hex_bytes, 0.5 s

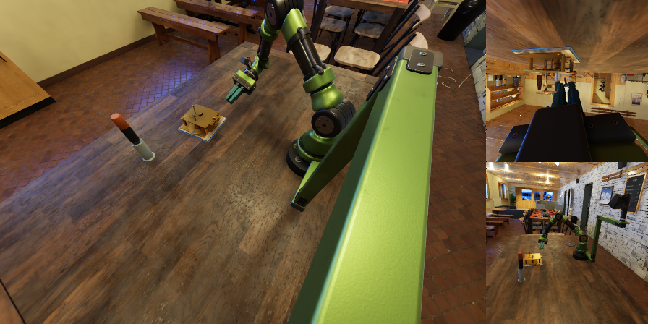R -56 443 623, -65 41 -64, 75 22 -62, 8. Camera 534, 0 83 55, 100 0 0

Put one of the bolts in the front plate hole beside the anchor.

698740A8D77E5B5A6DFFF
